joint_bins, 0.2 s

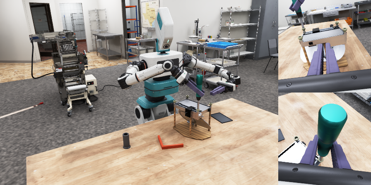R joints 85 42 -64 94 -97 63 6, 624 -91 313, 55 54 -64, 70 -71 1, 31. L joints 45 61 -50 92 -30 62 -86, 476 148 217, 8 -98 -16, -100 -9 0, 7. Torso joints 311. Base. Camera 1533 -942 768, -85 41 -34, 45 89 -5

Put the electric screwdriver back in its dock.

128 128 128 128 128 128 128 0 128 128 128 128 128 128 128 17 128 128 128 128
